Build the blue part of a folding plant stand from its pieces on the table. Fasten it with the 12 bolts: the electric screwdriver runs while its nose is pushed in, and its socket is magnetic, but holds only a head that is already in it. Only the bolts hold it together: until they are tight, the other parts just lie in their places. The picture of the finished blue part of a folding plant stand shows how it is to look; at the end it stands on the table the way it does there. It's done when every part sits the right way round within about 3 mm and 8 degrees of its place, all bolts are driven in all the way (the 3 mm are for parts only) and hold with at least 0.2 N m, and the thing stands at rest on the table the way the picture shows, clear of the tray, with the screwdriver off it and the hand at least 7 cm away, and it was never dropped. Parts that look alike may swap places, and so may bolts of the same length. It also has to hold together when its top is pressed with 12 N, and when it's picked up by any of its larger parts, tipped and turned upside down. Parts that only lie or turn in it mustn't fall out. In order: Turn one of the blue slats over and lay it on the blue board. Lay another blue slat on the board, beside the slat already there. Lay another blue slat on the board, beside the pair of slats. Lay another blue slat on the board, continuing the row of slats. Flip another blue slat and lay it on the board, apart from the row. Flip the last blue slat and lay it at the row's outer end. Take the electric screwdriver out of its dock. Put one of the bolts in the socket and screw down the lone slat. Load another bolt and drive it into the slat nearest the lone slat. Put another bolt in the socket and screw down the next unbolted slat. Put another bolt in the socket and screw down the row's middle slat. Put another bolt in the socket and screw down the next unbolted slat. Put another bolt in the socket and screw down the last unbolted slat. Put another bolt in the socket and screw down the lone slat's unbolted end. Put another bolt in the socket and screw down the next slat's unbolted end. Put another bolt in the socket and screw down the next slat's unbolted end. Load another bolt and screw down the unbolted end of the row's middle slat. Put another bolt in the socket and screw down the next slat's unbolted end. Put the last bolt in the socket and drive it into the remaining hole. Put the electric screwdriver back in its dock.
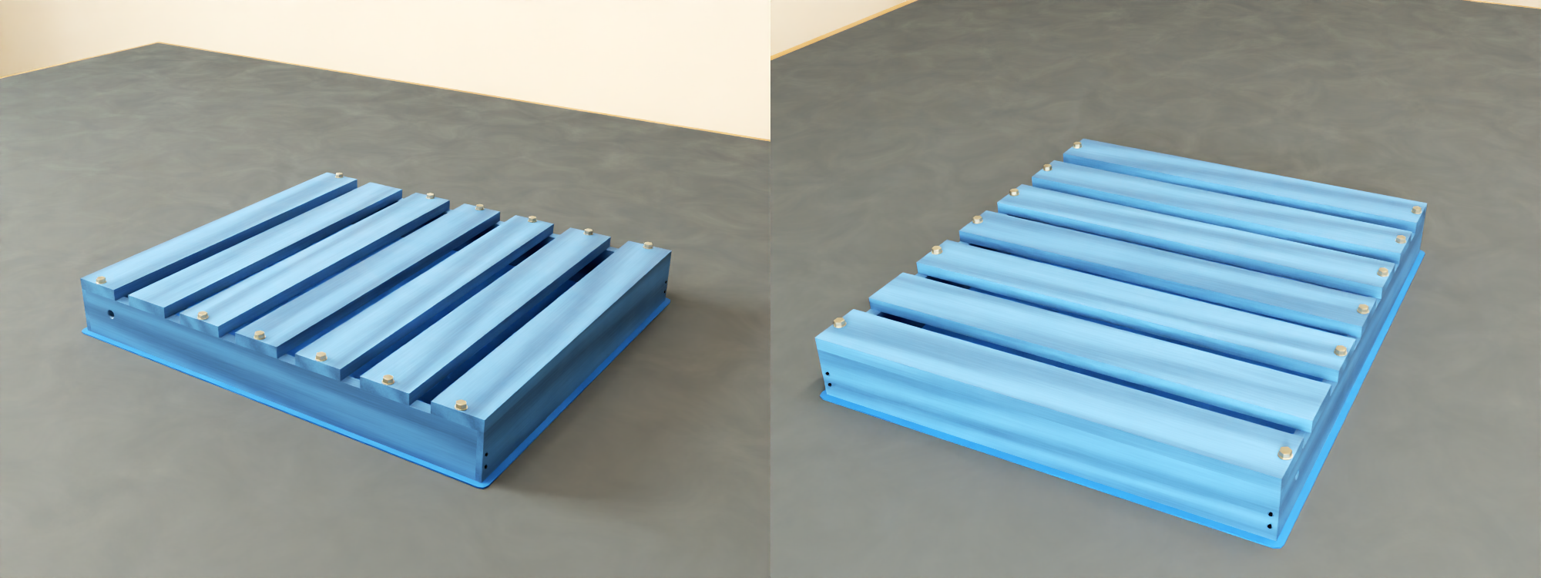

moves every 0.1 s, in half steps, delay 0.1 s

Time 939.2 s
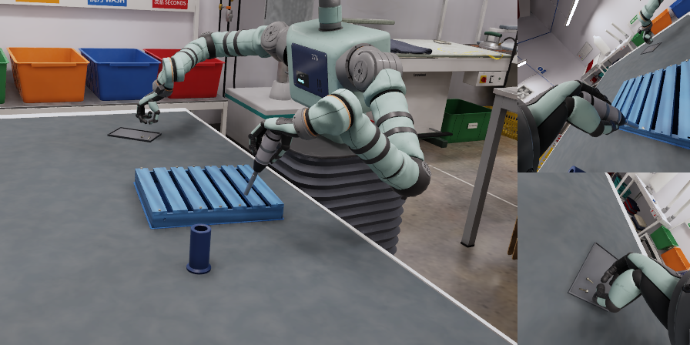C520 R423628697508599494411510544000t515531591i515549591m505536562e464570759 L513594543470593523586537466026t512482604i520444605m505443606e597604553

R494498514
R500498504
hold
hold
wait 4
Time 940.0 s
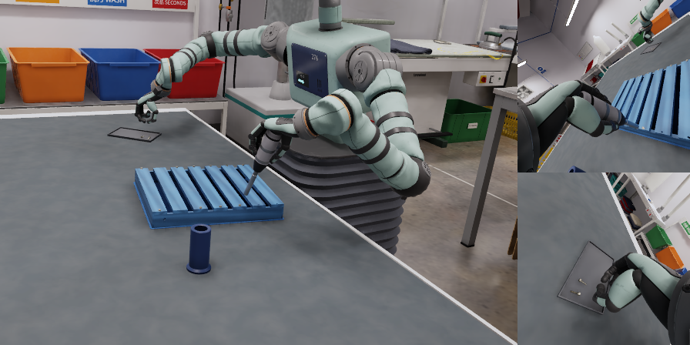C520 R422628698508600495411509545000t515531591i515549591m505536562e464569759 L513594543470593523586537466026t512482604i520444605m505443606e597604553

hold
R500502500
R498506498
R496514494
R494524492
R494528492
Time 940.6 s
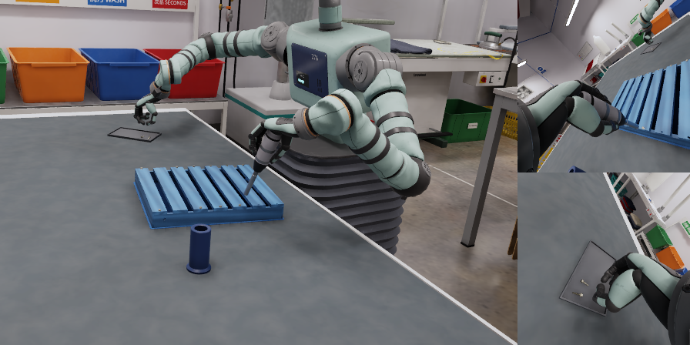C520 R421632696508600495411509545000t515531591i515549591m505536562e464572757 L513594543470593523586537466026t512482604i520444605m505443606e597604553

R496528492
R498524496500502500500
R500518498
R500512500 Lm500513494
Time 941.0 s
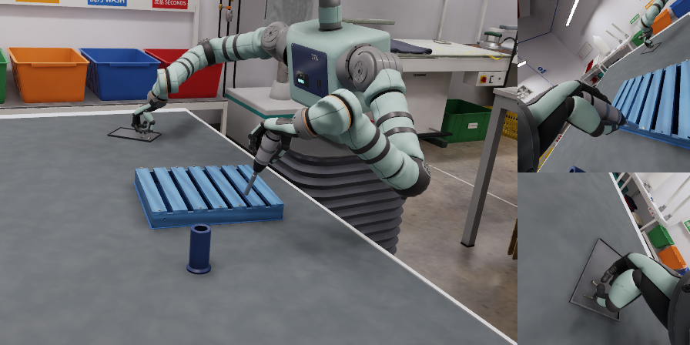C520 R420638695508600495412510546000t515531591i515549591m505536562e464577755 L513594543470593523586537466026t512482604i520444605m505443606e597604553

R502508502 Lt502475492
R502504502
Lm500512495
R502500502i500500501
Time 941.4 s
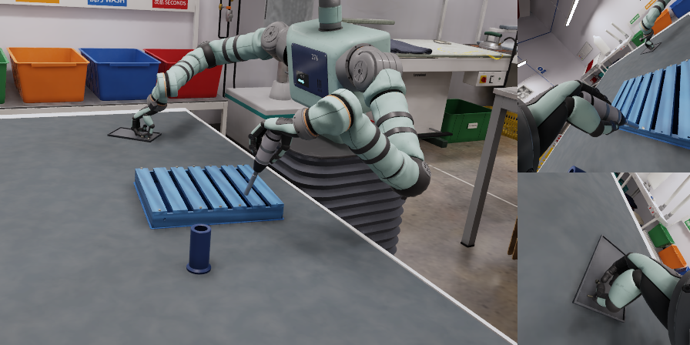C520 R420640695508600495411509546000t515531591i515548591m505536562e464578755 L513594543470593523586537466026t512482604i520444605m505444605e597604553

hold
Lt503475492
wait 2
R502502500
hold
Rt499505500i500496501
hold
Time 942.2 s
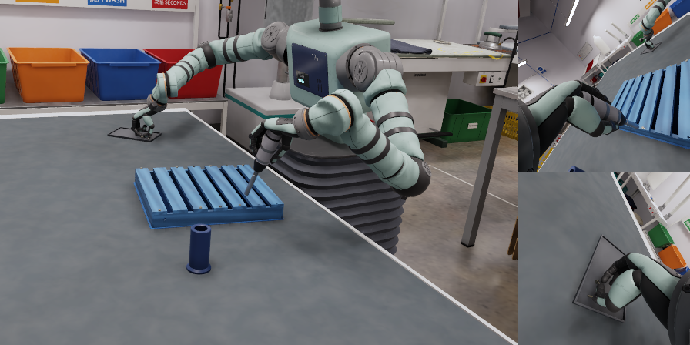C520 R420640695508600495411509546000t515531591i516548591m505536562e464578755 L513594543470593523586537466026t512482604i520444605m506443605e597604553

Rt500505500i501496501
Rt500500499i500499500
Rt501502498i500499499m500500498
R502504502m500500497
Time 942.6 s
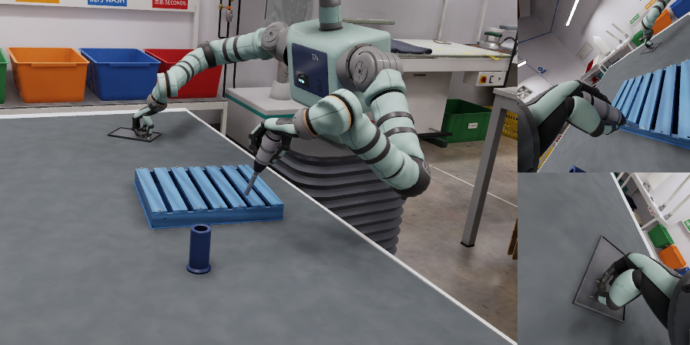C520 R420640695508600495411509546000t514533591i516545591m505536562e464578755 L513594543470593523586537466026t512482604i520444605m506443605e597604553

Rt500503498i500498499
Ri500498500m500500497
Rt500503499
hold
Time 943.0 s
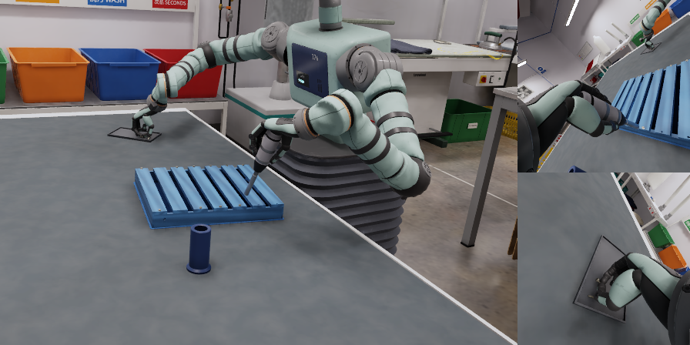C520 R420640695508600495411509546000t515533591i516545591m505537558e464578755 L513594543470593523586537466026t512482604i520444605m506443605e597604553

Rm500500499
hold
L500494504
R502498502 L494494510502498498500
R504492500 L486494516504496494500
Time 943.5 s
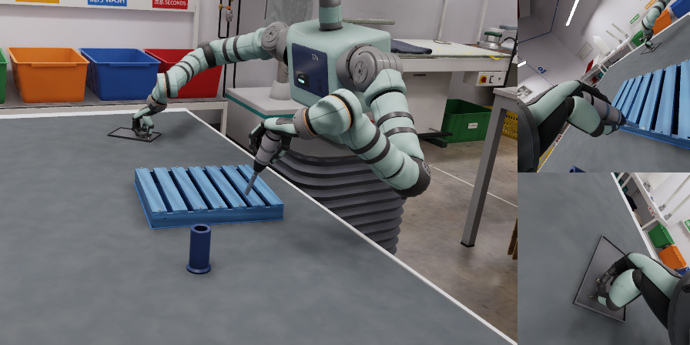C520 R420640695508600495411509546000t515533591i516545591m505537557e464578755 L513594544470593524587536467026t512482604i520444605m506443605e596604553

R504484500498498500500 L470494530506492488500
R504478496496498500500 L458496542510486484500t503475492
R508476488490498498500 L448496554514484480500e462488486
R514476480482496498500 L442494560516482478500
